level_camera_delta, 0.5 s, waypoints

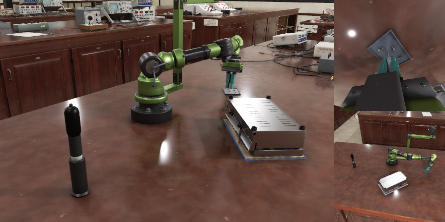R 321 446 1542, -10 98 -18, 87 0 -49, 12. Camera 479, 0 35 94, 100 0 0

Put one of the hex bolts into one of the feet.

R495514491500500500500
